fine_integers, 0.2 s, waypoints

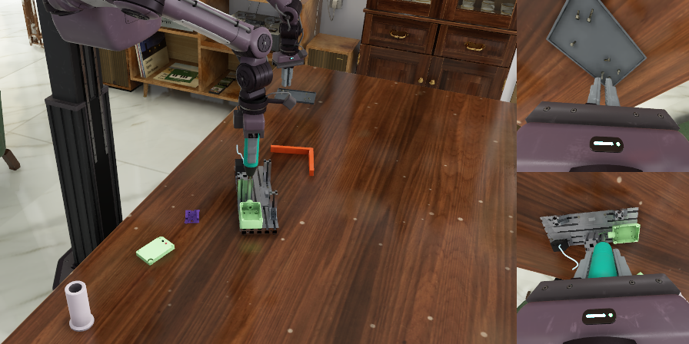R 504 -138 177, 0 -1 -100, 43 -90 1, 36. L 356 624 37, 0 0 -100, -68 -74 0, 8. Base. Camera 901 -1229 873, -27 79 -54, 93 35 4
50365,-13835,17667,30573,6967,27,3604,35627,62360,3676,29273,-11387,43,785,0,0,0

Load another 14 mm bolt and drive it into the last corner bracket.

50447,-13830,17410,30601,6965,-24,2623,35647,62354,3662,29272,-11387,34,892,-16,-17,-1
